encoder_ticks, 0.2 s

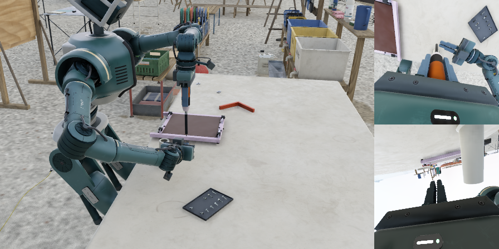R joints 51 68 -84 107 -17 40 -111, 384 -136 103, 9 96 -25, -100 9 -1, 4. L joints 104 -4 -86 82 -76 95 87, 384 -110 267, 0 0 -100, 0 -100 0, 30. Torso joints 355. Base. Camera 602 -1349 738, -16 90 -41, 98 17 1
2629,2819,1087,3261,1849,2506,781,4,3234,2002,1065,2981,1180,3123,3040,30,355,0,0,2048

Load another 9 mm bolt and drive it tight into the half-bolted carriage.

2673,2843,1079,3241,1781,2541,809,9,3234,2033,1066,3006,1180,3126,3035,0,355,0,0,2048
